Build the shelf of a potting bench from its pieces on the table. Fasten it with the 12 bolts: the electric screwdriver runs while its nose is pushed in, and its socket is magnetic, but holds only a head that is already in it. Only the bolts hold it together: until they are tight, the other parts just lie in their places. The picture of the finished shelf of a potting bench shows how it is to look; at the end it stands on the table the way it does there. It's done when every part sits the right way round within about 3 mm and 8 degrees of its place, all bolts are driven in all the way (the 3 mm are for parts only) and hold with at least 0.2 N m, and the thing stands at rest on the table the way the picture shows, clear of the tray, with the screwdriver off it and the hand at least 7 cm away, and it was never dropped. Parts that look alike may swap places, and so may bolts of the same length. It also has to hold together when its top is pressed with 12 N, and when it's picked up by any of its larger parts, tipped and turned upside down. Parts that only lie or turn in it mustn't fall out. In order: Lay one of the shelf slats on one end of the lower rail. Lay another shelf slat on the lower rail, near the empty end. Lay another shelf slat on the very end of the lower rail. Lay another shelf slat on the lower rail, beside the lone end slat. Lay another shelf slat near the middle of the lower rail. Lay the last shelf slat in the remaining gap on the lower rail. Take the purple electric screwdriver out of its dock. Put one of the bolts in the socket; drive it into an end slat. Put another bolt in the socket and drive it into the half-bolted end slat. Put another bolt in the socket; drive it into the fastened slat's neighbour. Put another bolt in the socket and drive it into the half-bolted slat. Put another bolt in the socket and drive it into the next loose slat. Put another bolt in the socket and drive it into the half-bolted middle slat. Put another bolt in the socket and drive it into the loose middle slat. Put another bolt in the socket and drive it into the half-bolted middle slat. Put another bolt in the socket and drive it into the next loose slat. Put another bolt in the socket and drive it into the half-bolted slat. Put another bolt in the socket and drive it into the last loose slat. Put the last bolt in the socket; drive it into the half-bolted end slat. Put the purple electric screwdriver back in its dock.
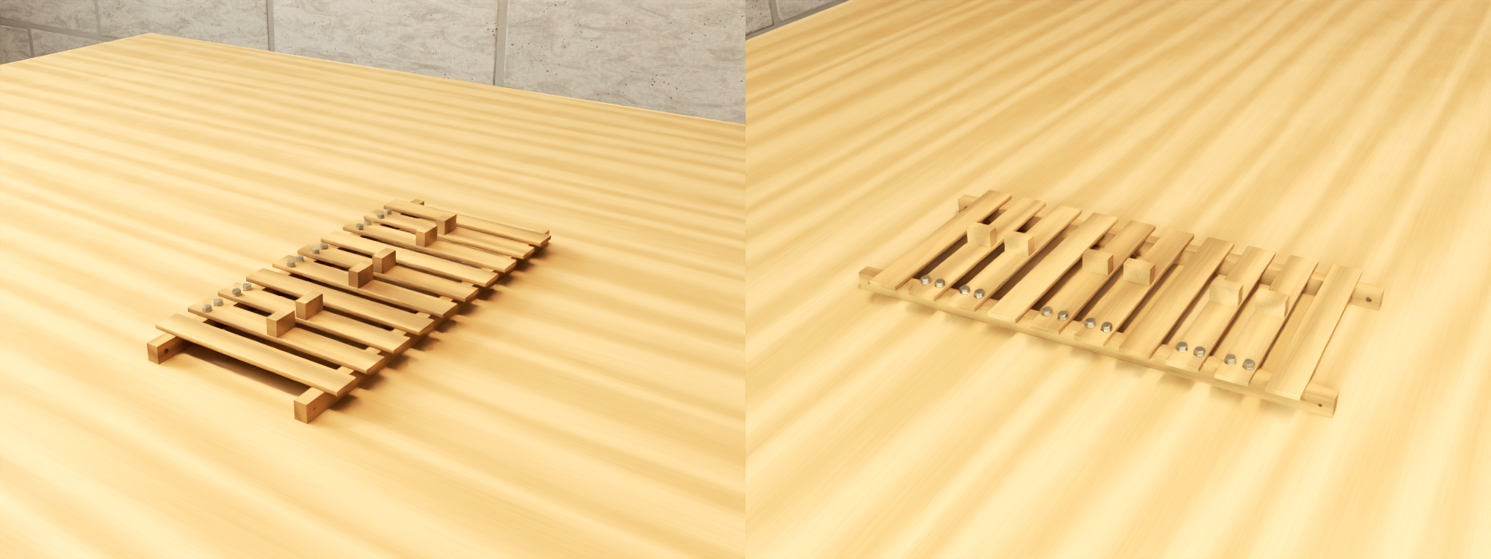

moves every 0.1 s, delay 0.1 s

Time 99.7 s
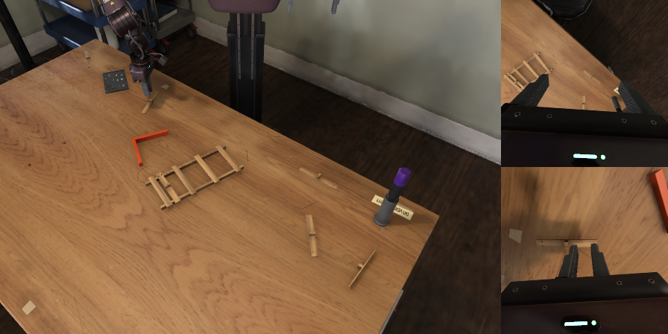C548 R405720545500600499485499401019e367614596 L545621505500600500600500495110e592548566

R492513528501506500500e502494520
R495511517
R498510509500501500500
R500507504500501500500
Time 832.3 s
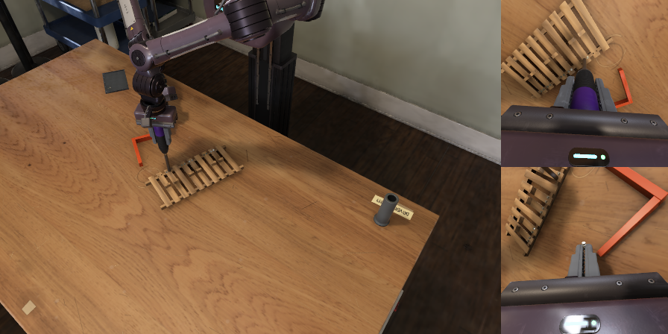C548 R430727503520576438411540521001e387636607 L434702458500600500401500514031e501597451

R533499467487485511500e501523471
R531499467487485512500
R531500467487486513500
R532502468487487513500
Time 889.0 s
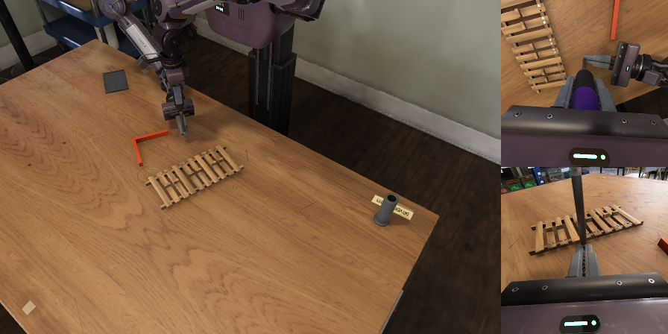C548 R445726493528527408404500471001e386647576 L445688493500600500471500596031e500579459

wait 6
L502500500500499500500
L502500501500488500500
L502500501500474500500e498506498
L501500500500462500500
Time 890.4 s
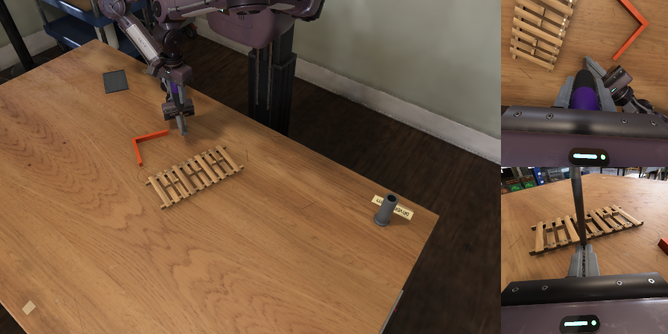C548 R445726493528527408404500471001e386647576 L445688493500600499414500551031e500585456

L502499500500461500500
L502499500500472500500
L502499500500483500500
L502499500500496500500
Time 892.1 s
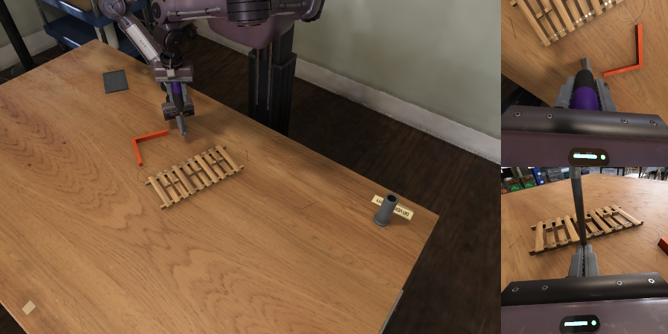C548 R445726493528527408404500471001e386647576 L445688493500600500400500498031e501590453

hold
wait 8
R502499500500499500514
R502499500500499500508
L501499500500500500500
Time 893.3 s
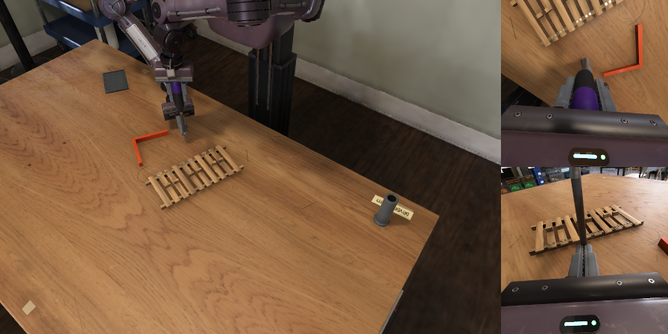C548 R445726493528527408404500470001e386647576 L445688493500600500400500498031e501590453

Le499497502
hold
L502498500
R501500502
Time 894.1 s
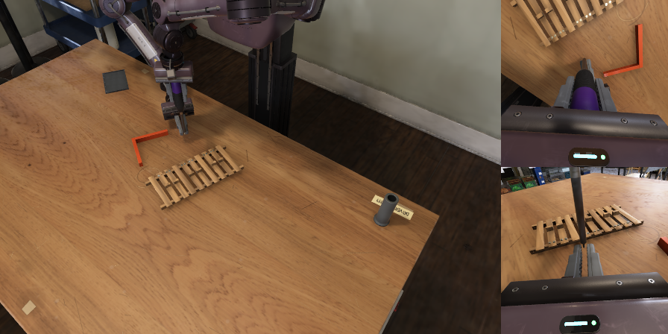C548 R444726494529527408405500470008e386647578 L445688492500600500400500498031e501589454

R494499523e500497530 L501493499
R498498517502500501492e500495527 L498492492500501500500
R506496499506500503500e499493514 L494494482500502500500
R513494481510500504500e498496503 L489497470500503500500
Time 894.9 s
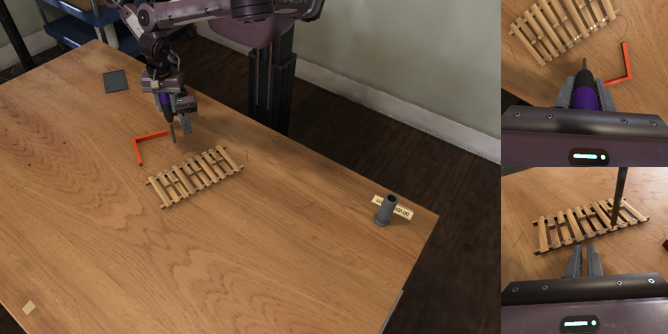C548 R449723490527543414404500471008e386646588 L437686475500600500400500506031e503588453

R517499469508500503500 L487504465499504500500
R513503477506500502500 L490504472500503500500
R509509485505500501500 L492505479500503501500
R506511492503500501500 L496506486499502501500
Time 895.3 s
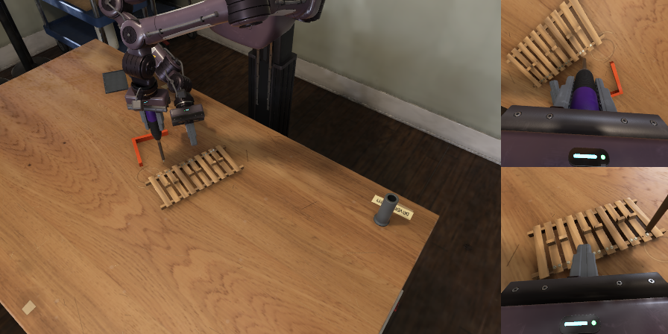C548 R456723475524555420404500470000e387648574 L430689459500600500401500512031e500590454

R503509498 L499506494
R502505501 L501503499
L501500501
hold
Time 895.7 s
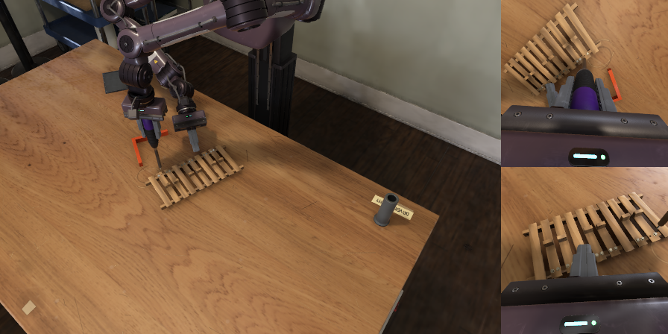C548 R457727473524557422404500470000e389650571 L429692455500600500401500514031e499592454

hold
hold
hold
hold
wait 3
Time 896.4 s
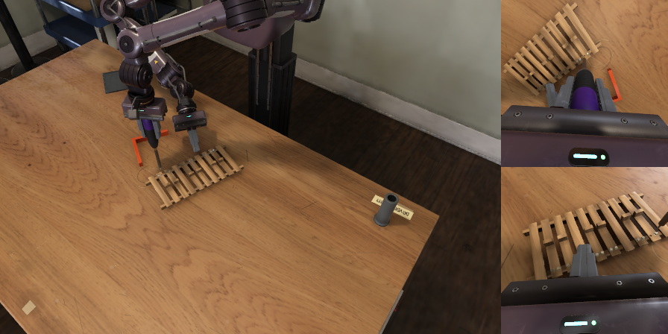C548 R457727473524557422404500470000e389651571 L429692455500600500401500514031e498592454

hold
hold
hold
hold
hold
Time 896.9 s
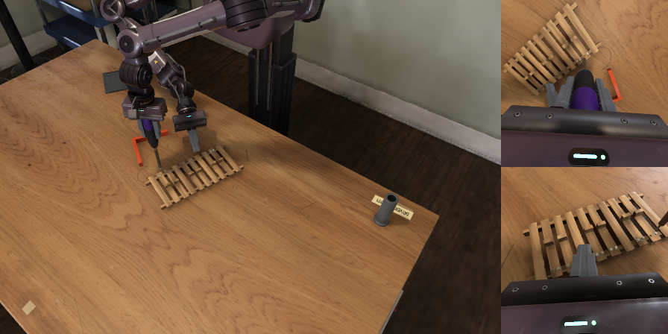C548 R457727473524557422404500470000e389651571 L429692455500600500401500514031e498592454

hold
hold
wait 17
L502501500
L501504500
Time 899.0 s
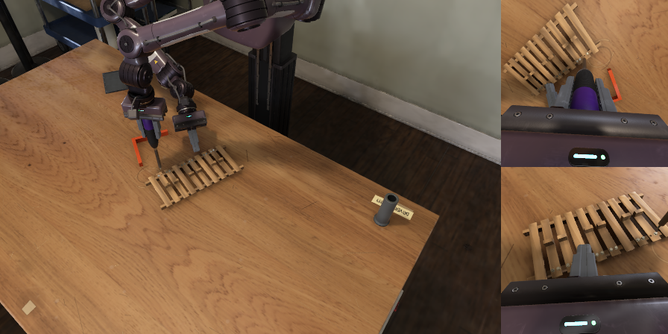C548 R457727473524557422404500470000e389651571 L429692455500600500401500514031e498592454

L501506499
L501507499
L501507500
L501506501
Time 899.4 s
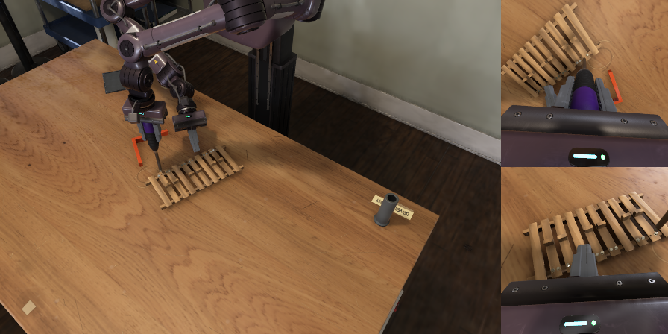C548 R457727473524557422404500470000e389651571 L428695454500600500401500514031e498594454

L502504501
L502502500
L502501500
L501500500
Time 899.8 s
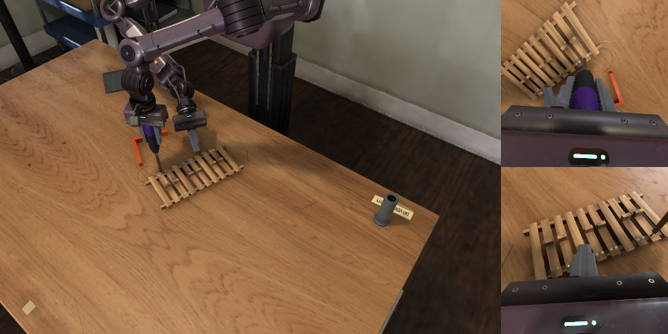C548 R457727473524557422404500470000e389651571 L428698455500600500401500514031e497596454

L501500501
hold
L502499501
L502499500
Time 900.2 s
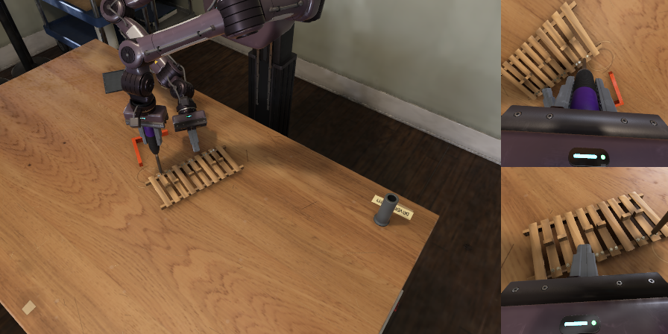C548 R457727473524557422404500470000e389651571 L428699455500600499401500514031e497596454

hold
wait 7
L501499501
L501500500
L501500500
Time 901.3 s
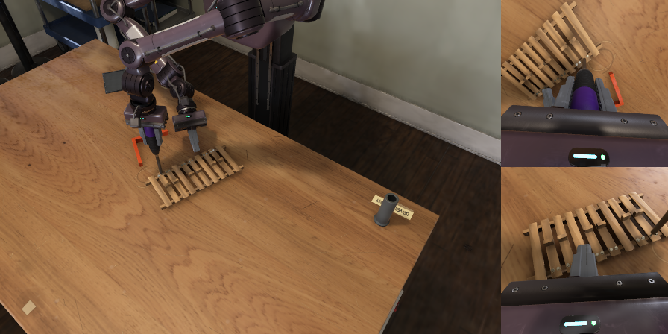C548 R457727473524557422404500470000e389651571 L428699455500600500401500514031e497597454

L501500500
L501500501
L501500501
hold
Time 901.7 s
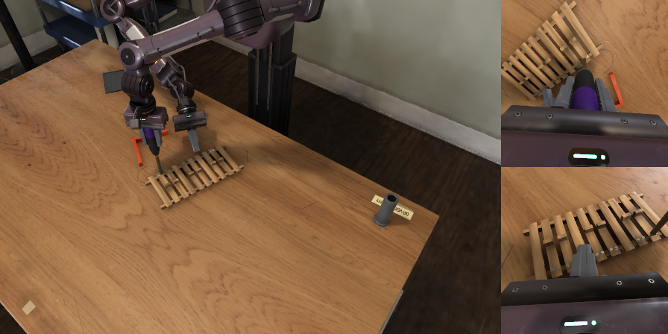C548 R457727473524557422404500470000e389651571 L428700454500600500401500514031e497597454

L502500500
hold
hold
hold
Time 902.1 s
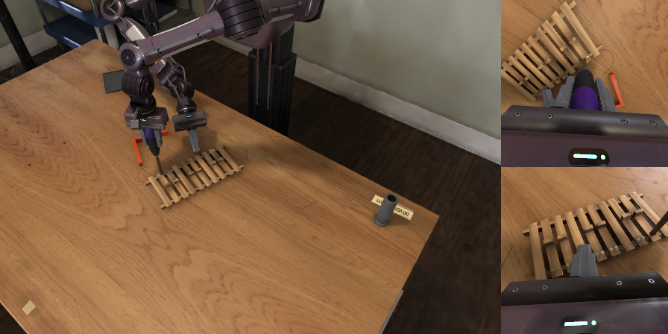C548 R457727473524557422404500470000e389651571 L428700454500600500401500514031e497597454

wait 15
R500499502 L501500501
R500499505 L501501501
R498499510 L501503501
R496498517 L501504500
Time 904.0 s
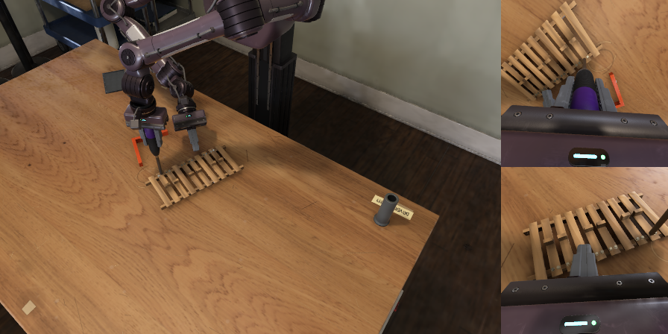C548 R457727474524557422404500470000e388650571 L428700454500600499401500514031e497597454

R495500520
R495504518 L501503501
R498507506
R504509489
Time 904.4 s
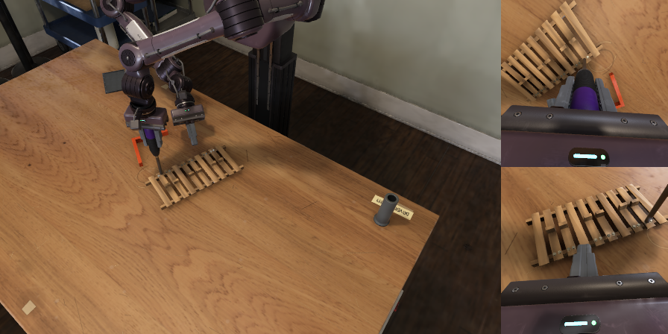C548 R454728482524557422404500470000e387649578 L428701455500600499401500514031e496598454

R507509480 L502503500
R507508481
R505505487
R504502493
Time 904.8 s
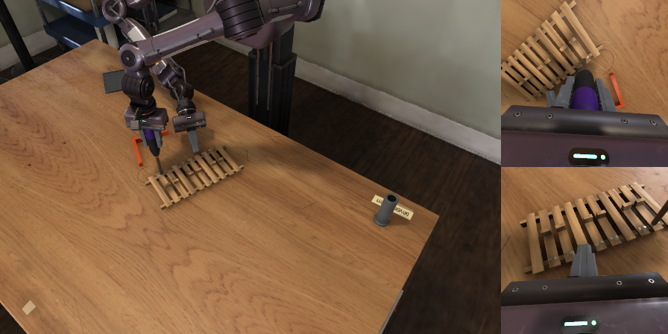C548 R456732476524557422404500470000e390652572 L428701454500600500401500514031e496598454

R503502497
R501503499 L501503501
R500504500
R500504501e500499496
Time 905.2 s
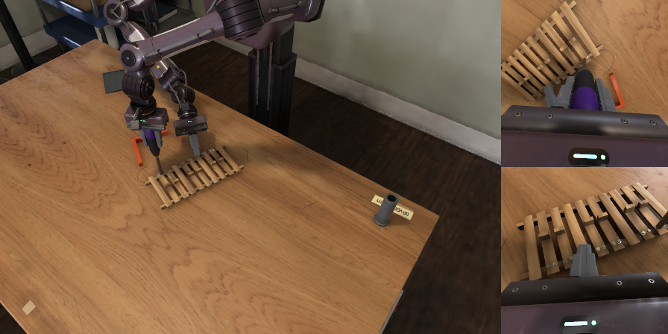C548 R457733473524557422404500470000e391654570 L428701455500600499401500514031e496598454

R501503502
R501503502
hold
R501504501 L501503500
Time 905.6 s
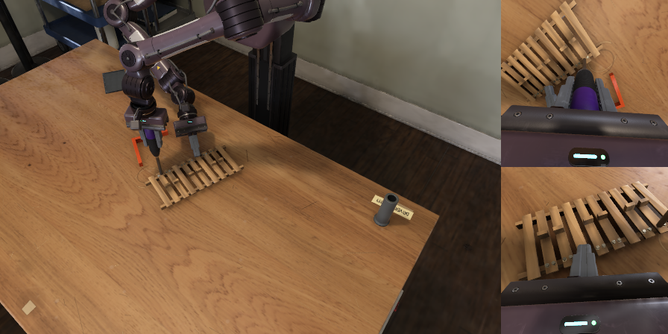C548 R457734474524557421404500470000e391653569 L428701455500600499401500514031e496598454

hold
L502503500
hold
hold
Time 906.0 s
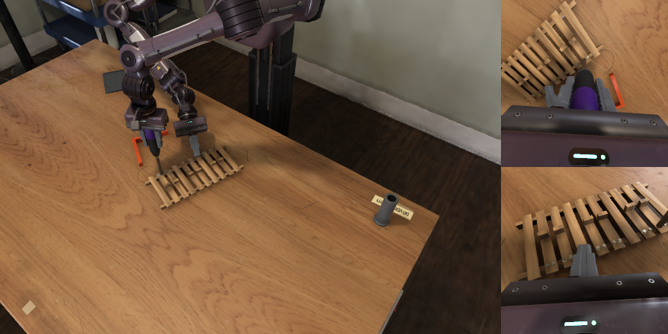C548 R457734473524556421404500470000e391654569 L428701455500600499401500514031e496598454

L501503500
hold
hold
L501503501
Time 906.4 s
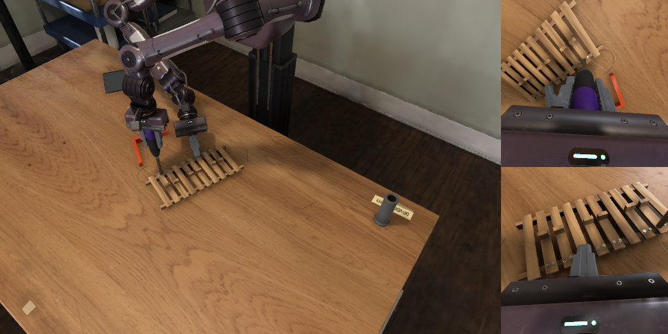C548 R457734473524556421404500471000e391654569 L428701454500600500401500514031e496598454

hold
L502503500
L502503500
hold
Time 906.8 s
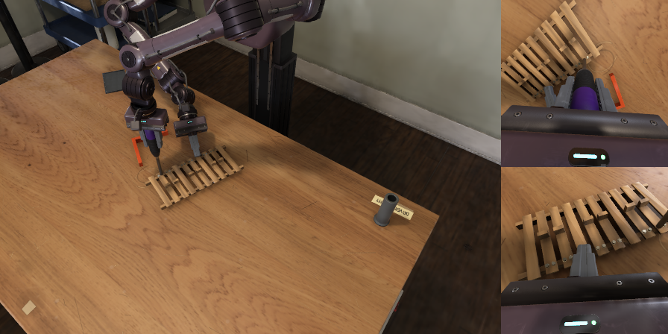C548 R457734473524556421404500471000e391654569 L428701455500600499401500514031e496598454

L501503500
Le496500503
hold
hold
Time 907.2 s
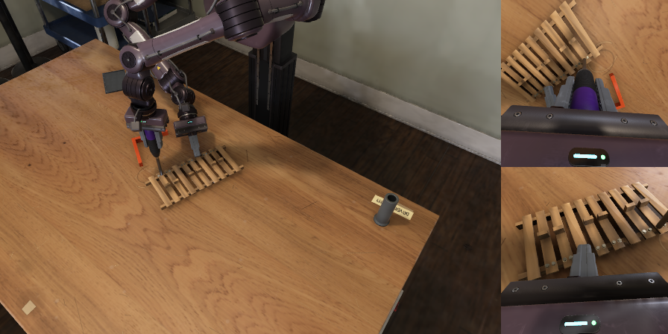C548 R457734473524556421404500471000e391654569 L428702454500600500401500513031e496598454

hold
hold
hold
hold
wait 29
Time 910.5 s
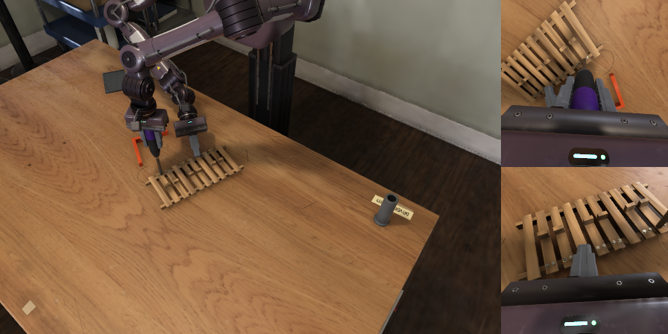C548 R457734473524556421404500471000e391654569 L428702454500600500401500514031e496598454

hold
hold
hold
hold
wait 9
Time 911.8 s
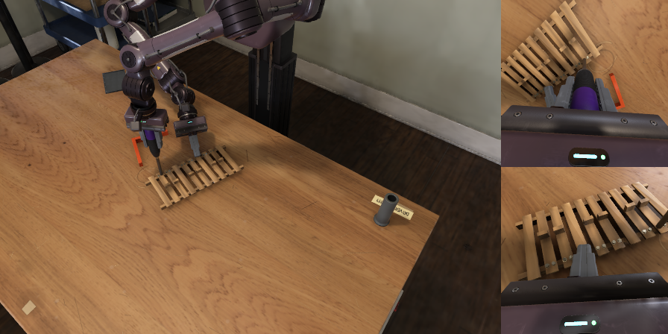C548 R457734473524556421404500471000e391654569 L428702454500600500401500514031e496598454

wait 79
L502502501
L501501501
L501499500
L501498500
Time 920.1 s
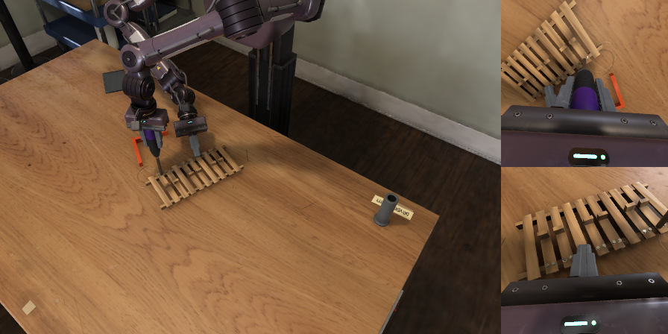C548 R457734473524556421404500471000e391654569 L428701455500600499401500514031e496598454

L501496500
L501493500
R500502502 L501487500
R501500502 L502484501
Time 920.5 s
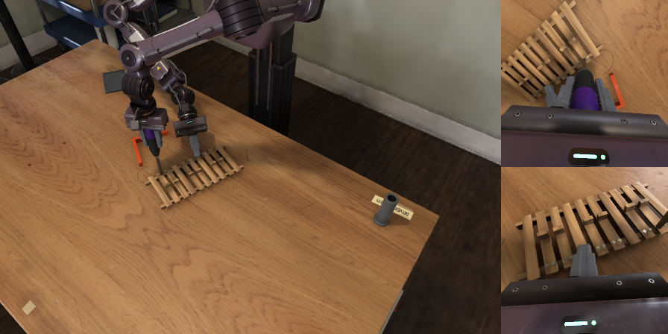C548 R457734473524556421404500470000e391654569 L428700454500600500401500514031e496597454

R501498500 L502487501
R501496499 L502489500
R501494501 L501486500
R500493503 L501481501
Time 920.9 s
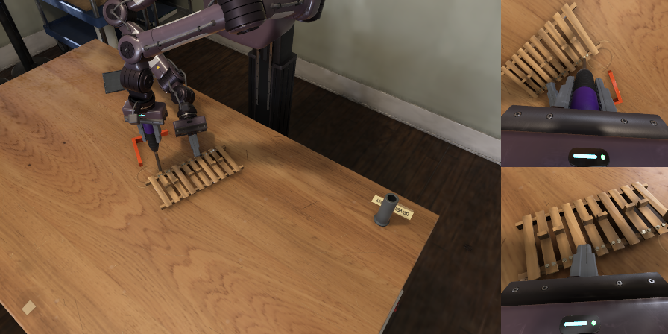C548 R457733473524557422404500470000e390653569 L428695454499600499401500514031e498594454

R499489507 L502484502
R498483510 L502490501
R500479506 L501497501
R501476500 L501501500
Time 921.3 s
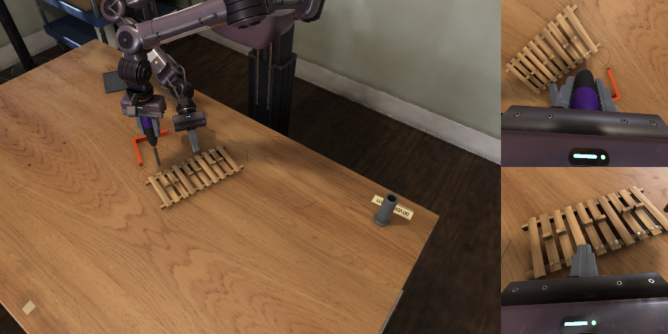C548 R456728476524557422404500470000e388650573 L428689455500600499401500514031e499591455

R503478495 L501502500
R504484493
R504490494
R503493496 L502499501
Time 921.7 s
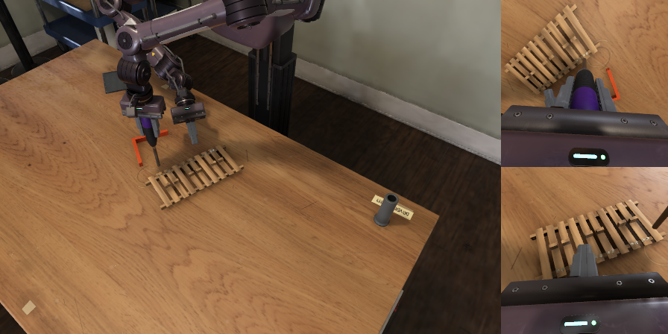C548 R457719474524557422404500470000e386647573 L428690454500600500401500514031e499591455

hold
hold
hold
hold
hold
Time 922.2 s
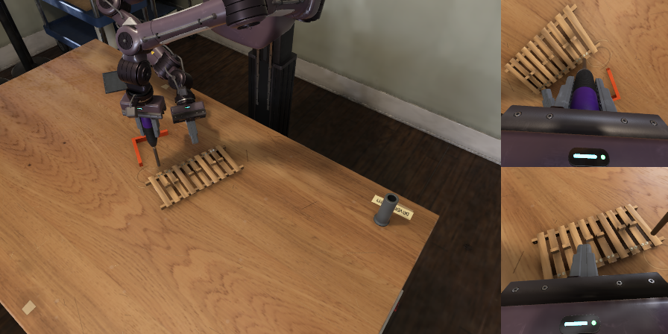C548 R457718473524557422404500470000e386646573 L428690454500600500401500514031e499591455

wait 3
B500501503
B499503512
B498506525
B496510537
B495513548
